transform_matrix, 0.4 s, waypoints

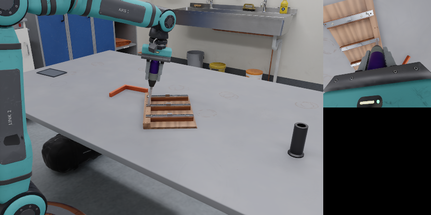R 627 123 149, -14 8 -99, -84 52 16, 35. Base. Camera 40 -858 526, 49 77 -41, 84 -54 -1
matrix: -0.525 -0.840 -0.138 0.627 -0.851 0.518 0.083 0.123 0.002 0.161 -0.987 0.149; gripper: 0.035
base: 0.000 0.000 0.000

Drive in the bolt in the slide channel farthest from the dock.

matrix: -0.521 -0.783 -0.340 0.654 -0.854 0.481 0.201 0.107 0.006 0.395 -0.919 0.144; gripper: 0.000
